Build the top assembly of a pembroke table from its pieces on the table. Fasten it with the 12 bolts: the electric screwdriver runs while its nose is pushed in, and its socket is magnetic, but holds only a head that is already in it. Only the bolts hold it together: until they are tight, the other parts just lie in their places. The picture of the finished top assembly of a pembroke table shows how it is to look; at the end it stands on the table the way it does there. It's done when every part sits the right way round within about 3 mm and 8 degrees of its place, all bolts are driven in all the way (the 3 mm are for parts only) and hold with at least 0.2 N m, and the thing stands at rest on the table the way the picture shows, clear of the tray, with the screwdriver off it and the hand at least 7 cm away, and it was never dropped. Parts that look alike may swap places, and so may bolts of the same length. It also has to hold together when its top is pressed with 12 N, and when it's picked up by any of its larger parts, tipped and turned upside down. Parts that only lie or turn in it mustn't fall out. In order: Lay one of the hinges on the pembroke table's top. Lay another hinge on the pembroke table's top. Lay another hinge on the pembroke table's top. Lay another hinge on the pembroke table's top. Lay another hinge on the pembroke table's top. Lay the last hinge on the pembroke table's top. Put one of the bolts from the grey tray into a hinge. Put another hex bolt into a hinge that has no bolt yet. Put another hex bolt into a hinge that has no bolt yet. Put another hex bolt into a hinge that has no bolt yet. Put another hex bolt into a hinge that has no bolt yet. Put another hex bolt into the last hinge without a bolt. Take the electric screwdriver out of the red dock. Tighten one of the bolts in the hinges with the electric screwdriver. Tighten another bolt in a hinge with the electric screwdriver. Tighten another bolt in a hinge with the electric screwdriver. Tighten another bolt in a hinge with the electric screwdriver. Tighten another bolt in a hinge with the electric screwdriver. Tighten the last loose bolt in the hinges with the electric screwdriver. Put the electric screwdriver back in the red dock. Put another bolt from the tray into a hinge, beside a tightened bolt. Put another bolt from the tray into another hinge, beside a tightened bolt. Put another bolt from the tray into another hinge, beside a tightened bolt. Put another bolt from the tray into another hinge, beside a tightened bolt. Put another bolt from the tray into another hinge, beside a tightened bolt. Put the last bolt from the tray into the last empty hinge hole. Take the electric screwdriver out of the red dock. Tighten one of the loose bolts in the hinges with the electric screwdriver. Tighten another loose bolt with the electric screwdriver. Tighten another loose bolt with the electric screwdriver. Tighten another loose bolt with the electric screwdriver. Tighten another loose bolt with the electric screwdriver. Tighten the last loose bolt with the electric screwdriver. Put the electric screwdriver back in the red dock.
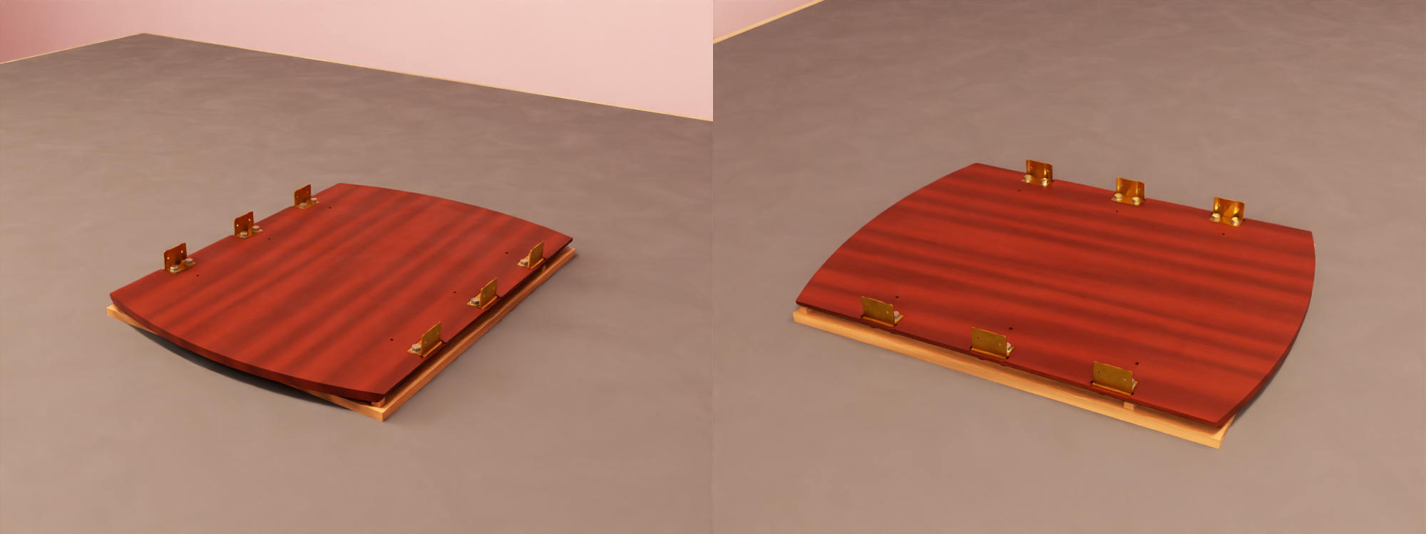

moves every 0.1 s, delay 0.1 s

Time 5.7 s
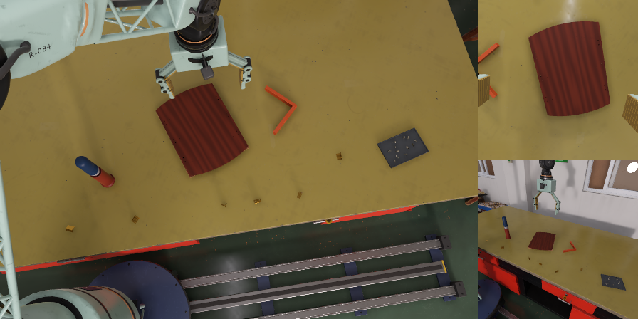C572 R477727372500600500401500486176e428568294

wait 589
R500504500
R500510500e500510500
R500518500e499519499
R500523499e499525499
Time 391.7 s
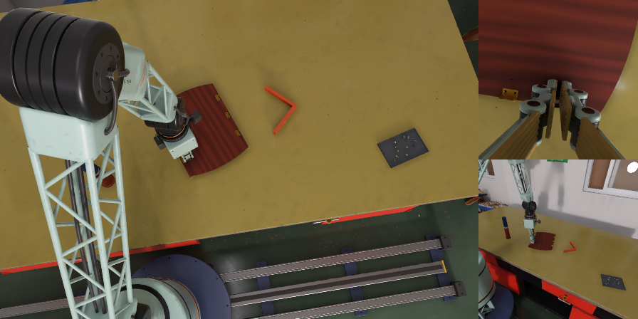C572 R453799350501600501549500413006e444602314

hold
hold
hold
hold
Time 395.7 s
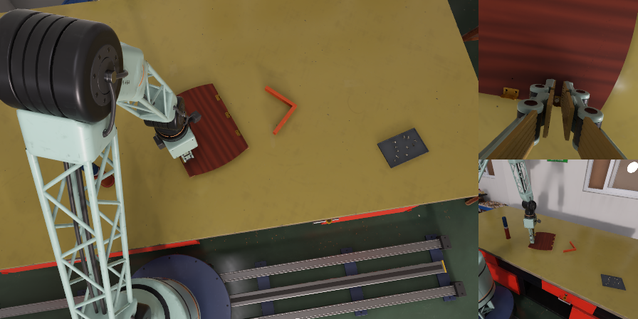C572 R453798350501600501549500413011e444601313

hold
hold
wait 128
R501498500
R503496501
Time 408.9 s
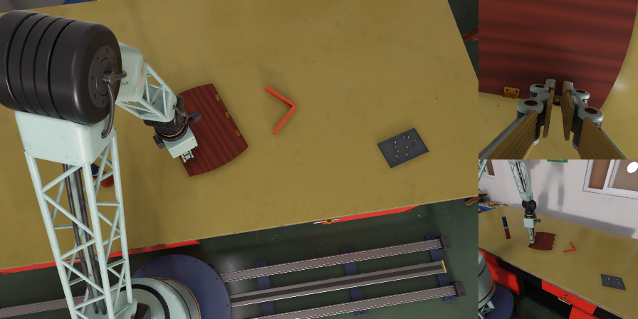C572 R453797350501600501549500413011e444601312

R507492503
R511491504499501500500
R519492503498503499500
R529497502497505499500
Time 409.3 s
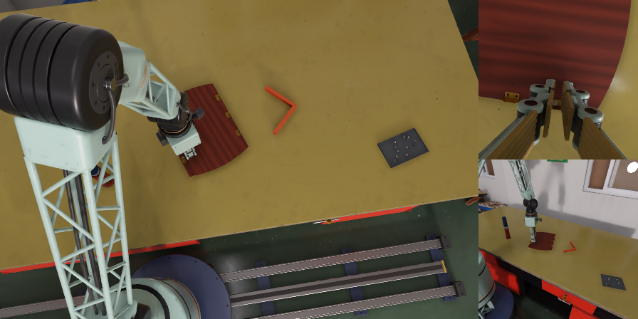C572 R457794351501600500548500412011e445599310

R540500501496508498500
R547501502495510496500
R552501503495510495500
R553501503495509494500
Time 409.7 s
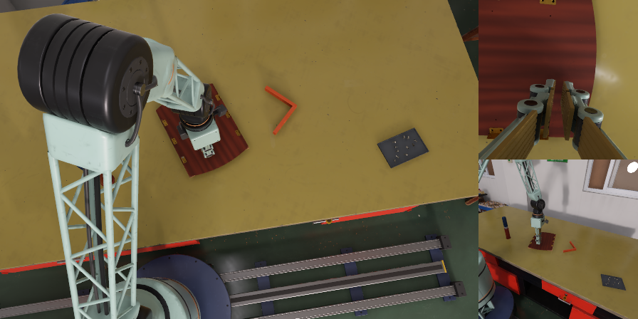C572 R474794352503600494538493408011e454601310

R555501502495509492500
R555501502494509491500
R556500502494509490500
R555500502494508490500
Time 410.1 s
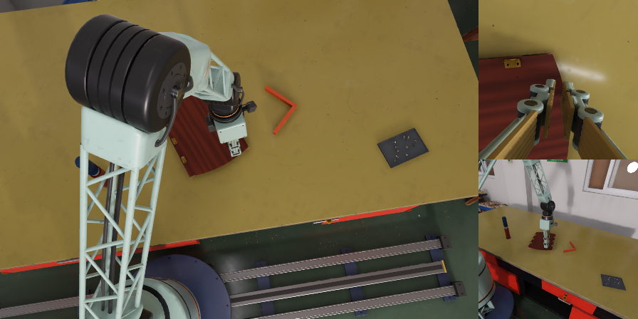C572 R496794353509599486524484404011e465606313

R555500502494508489500
R555501502494507488500
R555503503495507487500
R555503503495507487500
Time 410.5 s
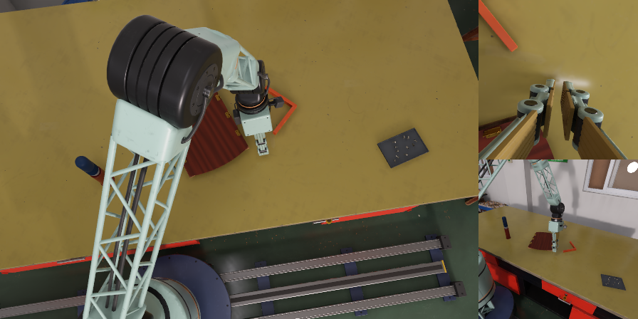C572 R519794353518596476511474404011e474612317

R555504503495507486500
R554503503494506486500
R553500503495506485500
R554499504495506484500
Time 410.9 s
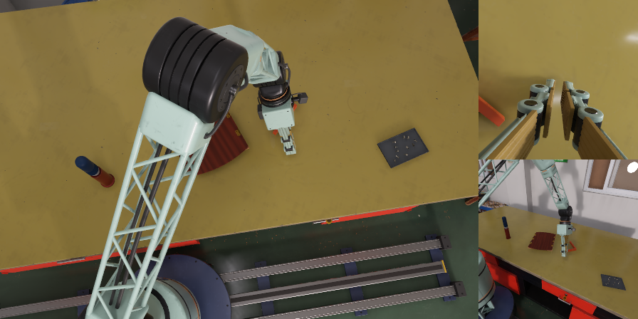C572 R542795354528590467496467406011e483621323

R553500504495506484500
R553501504495505483500
R553501502496505483500
R551500503497505483500
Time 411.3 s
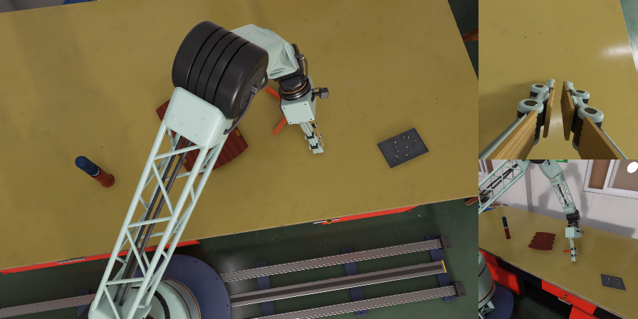C572 R565795355540581458480463409011e491632329

R551501504497505482500
R551501505497504481500
R552502505497504481500
R552501504498504481500
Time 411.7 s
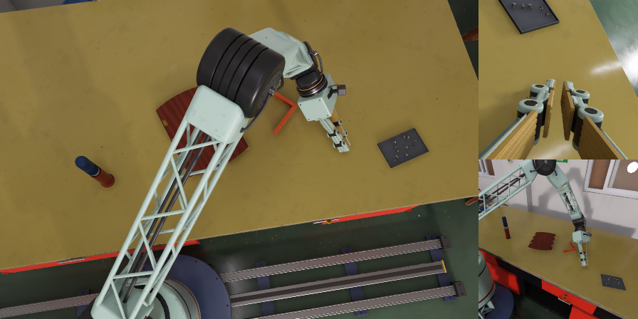C572 R589795356553568449462466414011e501648336

R552501503498503481500
R550501503498503480500
R550502504499503480500
R550502505500502480500
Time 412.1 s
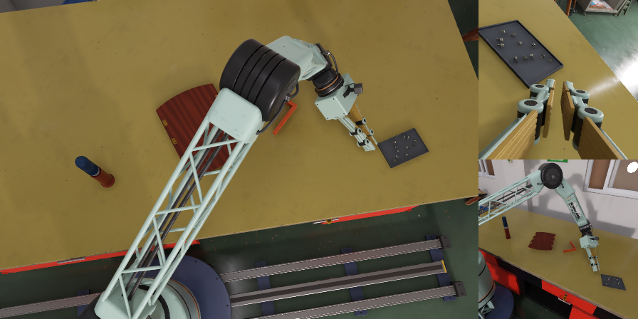C572 R608796357562555444449473418011e508659340

R549502504500502480500
R547502504500501479500
R545503504501501480500
R540503503501500482500
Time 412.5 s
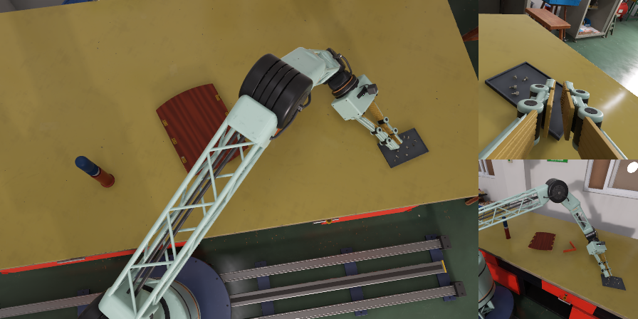C572 R628796358570539440439488421011e517677343

R529505503501499486500
R516509502500498490500
R507508501500498494500
R502506501
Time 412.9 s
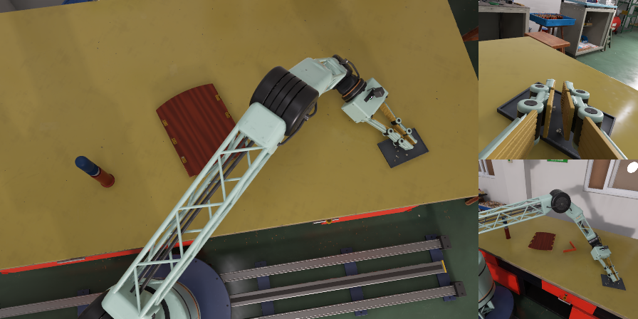C572 R638799358574528439436498423011e523691344

R500502500
R500502501
hold
hold
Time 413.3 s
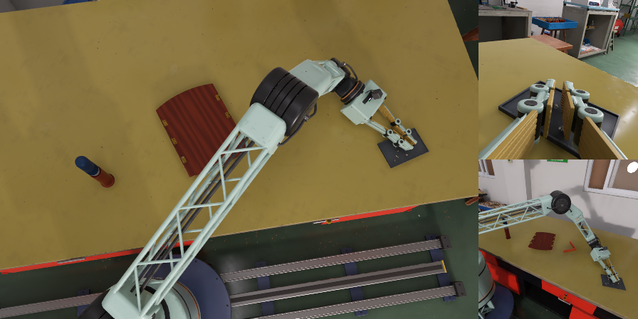C572 R639800359575527440438499422011e523693345

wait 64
R499500500500501500500
R499501501500505500500
R499503501500508500500
R500505501
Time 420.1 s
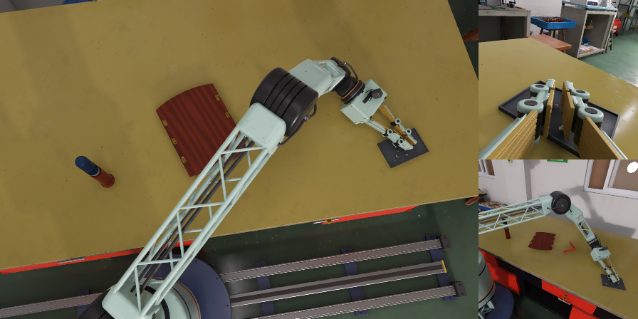C572 R639800359574527438436500423011e523695345

R500504500
R500504499
R500503500500499499489
hold
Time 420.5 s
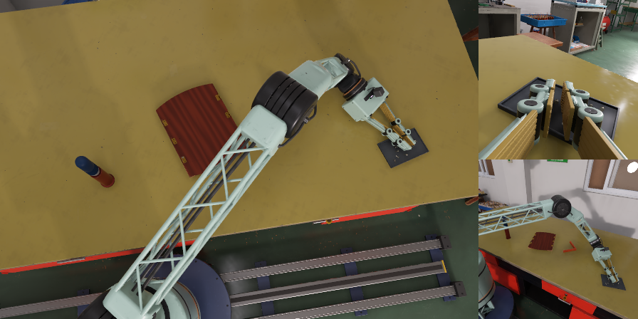C572 R639802359570527434432499427011e524700346

R500500500500500500500
hold
R500500500
hold
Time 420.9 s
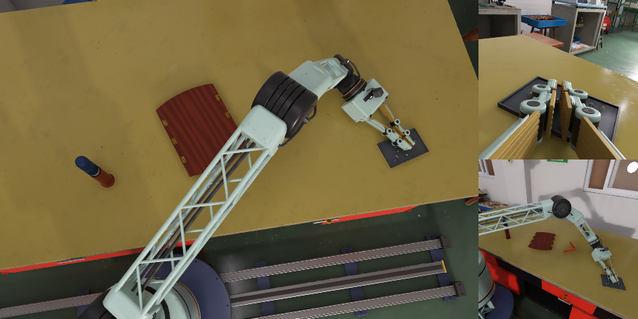C572 R639802359571527435432500427006e524700346

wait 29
R500498500
R500496499
R499492499
R497490500501501500500
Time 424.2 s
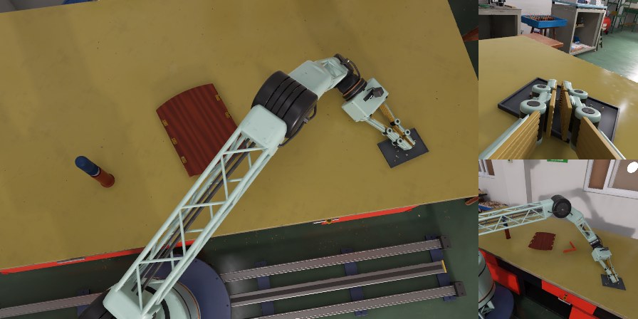C572 R639801359571527435432500427006e524699346

R490491501503503500500
R482494501505506500500
R472496502508509500500
R464498503510512501500
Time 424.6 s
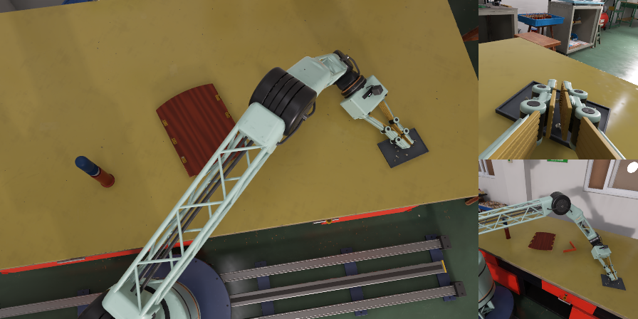C572 R635798359569529434430503429006e522694346

R458498503512513501500
R456498501513514501500
R454497500513515501500
R454497502513515502500
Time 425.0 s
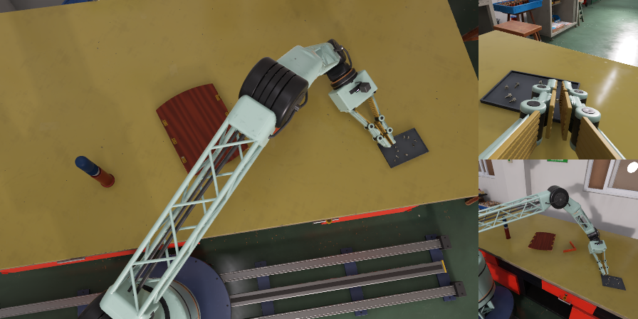C572 R616797360557541429419516444006e514683348

R455497503513515502500
R456497503513515502500
R456498503513515502500
R455496503513515502500
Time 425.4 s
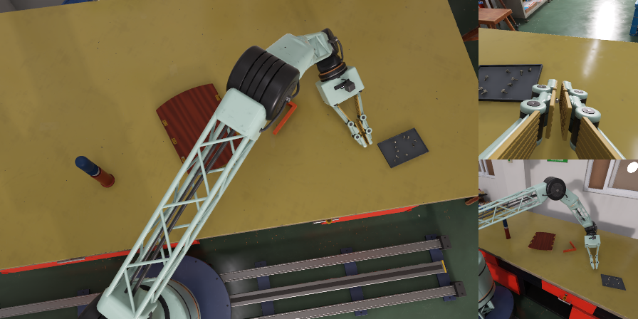C572 R600796360546553429411524460006e510674347

R455496502513515502500
R456496502513515503500
R457497502513514503500
R457498503514514502500
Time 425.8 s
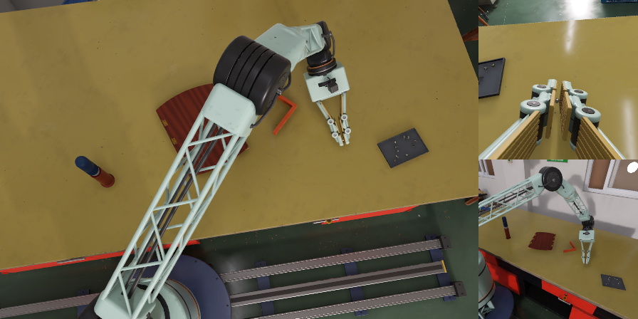C572 R581795361534565432406529482006e504662344

R455498503514514502500
R454498503514514503500
R455497503513514503500
R456497503513515503500
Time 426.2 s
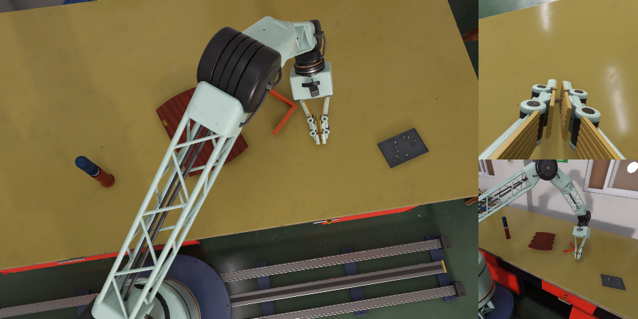C572 R563794362523577441405531504006e498648339

R456497503513514503500
R456497502514514502500
R455497501514514502500
R453498499514514502500
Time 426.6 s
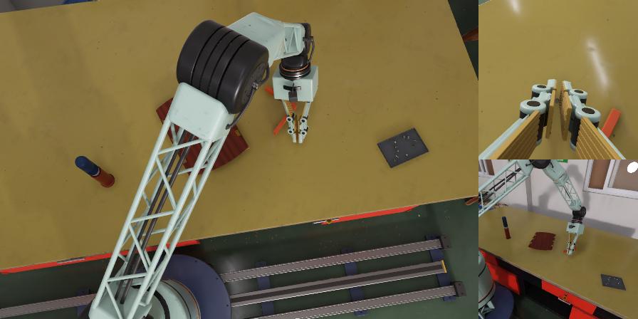C572 R544793364513587452408528527006e491635333

R453499500514513503500
R454498502513513503500
R455498503513513503500
R455499502513513502500
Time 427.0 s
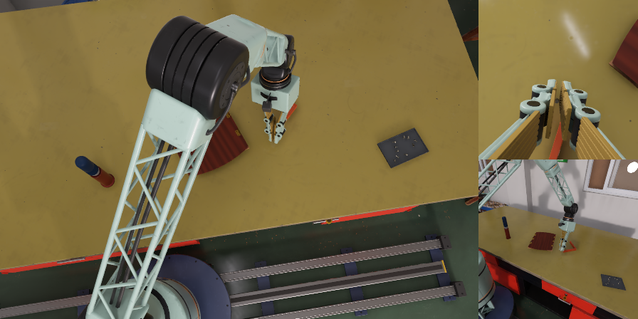C572 R525792364506595468414521547006e482622324

R454499501513513502500
R454498502514513502500
R457498501513512503500
R461498500512511503500
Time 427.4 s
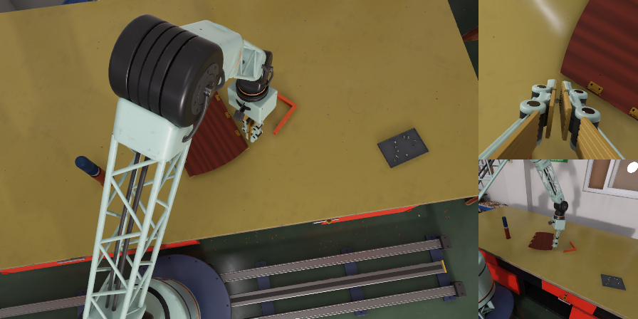C572 R506792365502599485425511565006e473612317

R471501501509509502500
R483504501505505502500
R494509503502502502500
R499512503501501502500
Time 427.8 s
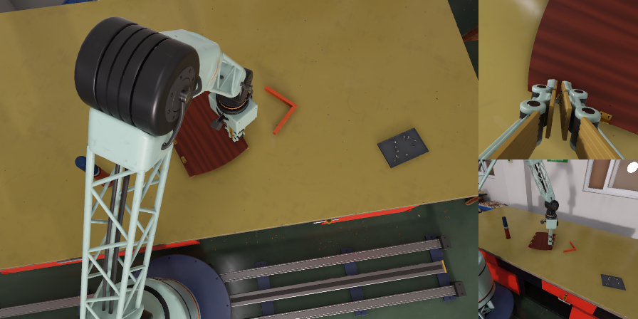C572 R494792365500600498433502574006e467606312

R502511503
R502506501
R501503500
hold
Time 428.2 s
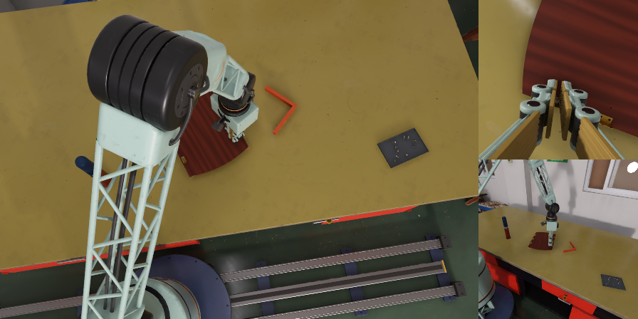C572 R494797366498600499434500575006e470609315

hold
hold
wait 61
R501501502
R502502503
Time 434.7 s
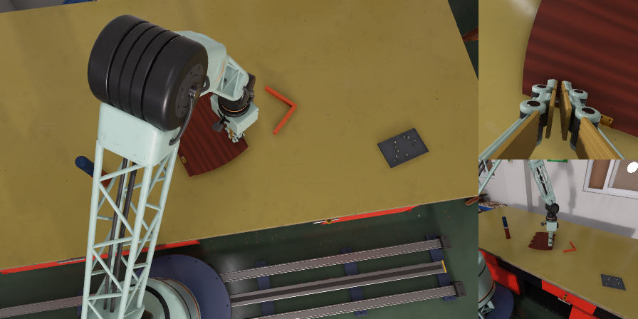C572 R494797366499600499434500575006e470609315

hold
R500501500
hold
R500501500
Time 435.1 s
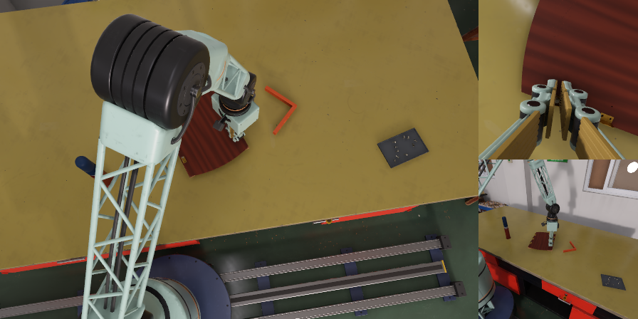C572 R494797366499600499434500575006e470610316

hold
hold
hold
hold
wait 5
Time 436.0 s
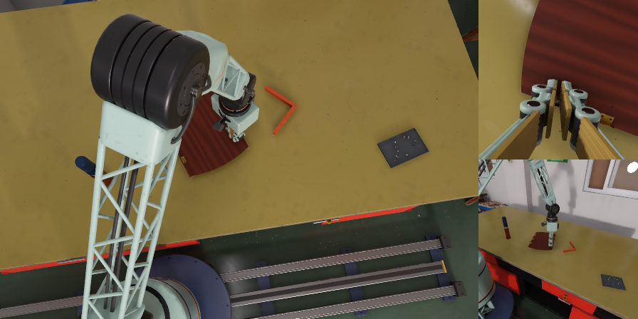C572 R494798366499600499434500575006e470610316

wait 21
R500500500500501500500
R500500500500502499500
R500501500501502499500
R500502500
R500503500
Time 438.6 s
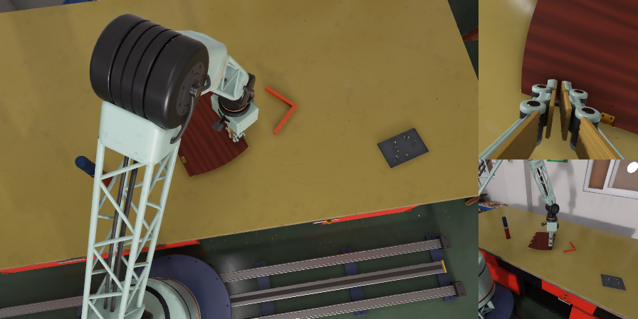C572 R494798366499600499435500576006e470610316

R500503500
R500503500
hold
R500501500
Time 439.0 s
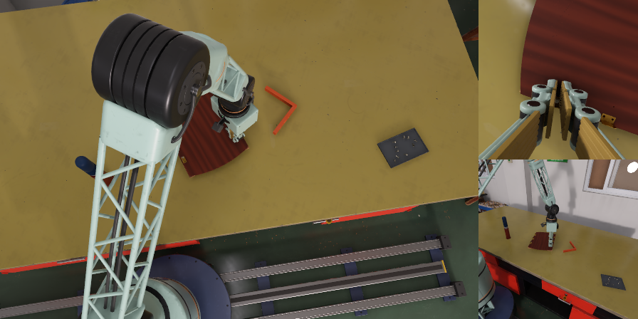C572 R494799366499600500435500576006e470610316

hold
hold
hold
hold
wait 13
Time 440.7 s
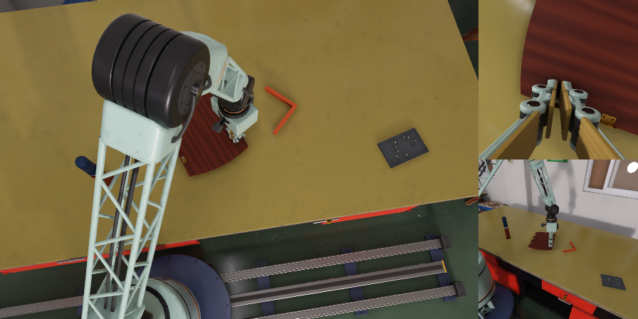C572 R494799366500600500435500576006e470610316

hold
hold
hold
hold
hold
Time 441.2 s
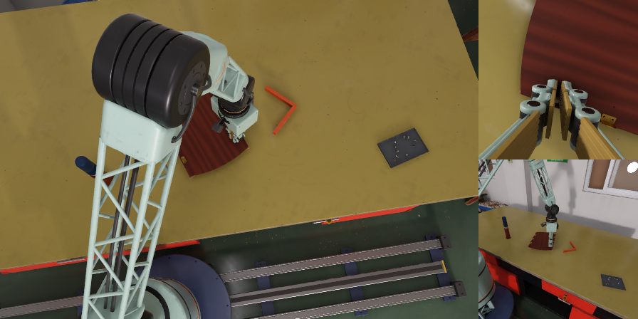C572 R494799366499600500435500576006e470610316

hold
hold
hold
hold
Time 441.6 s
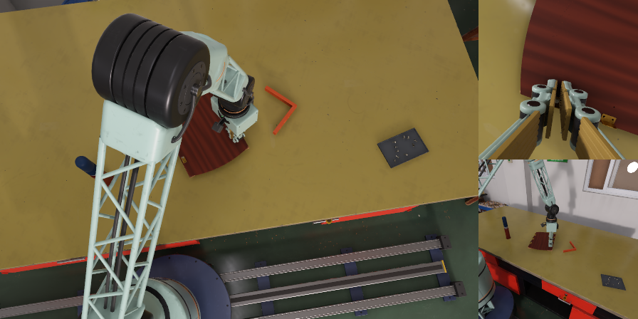C572 R494799366500600500435500576006e470610316

hold
hold
hold
hold
hold
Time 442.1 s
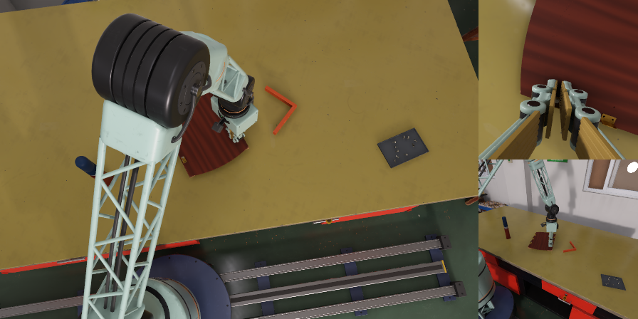C572 R494799366499600500435500576006e470610316

hold
hold
hold
hold
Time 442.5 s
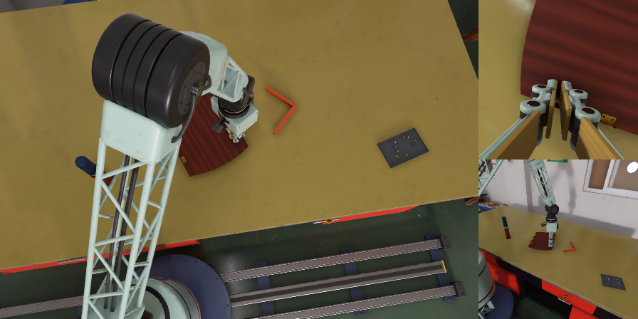C572 R494799366500600500435500576006e470610316

hold
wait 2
R500501500500500500509
hold
hold
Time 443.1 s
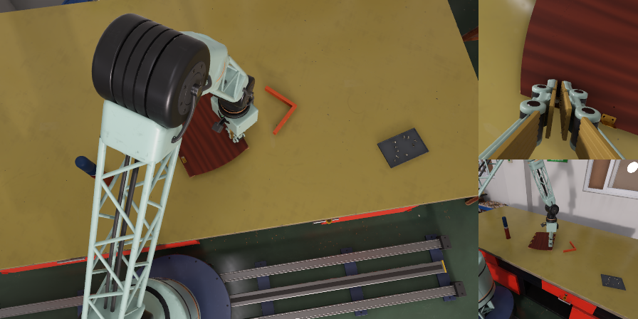C572 R494799366500600500435500576006e470610316

hold
hold
hold
R500501500500500500514
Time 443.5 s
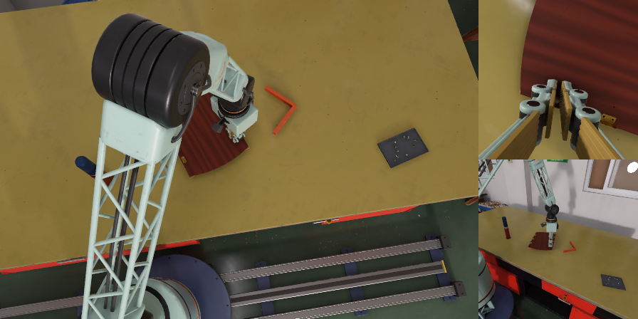C572 R494799366500600500435500576007e470610316

R500501500500500501504
hold
R500502500
hold
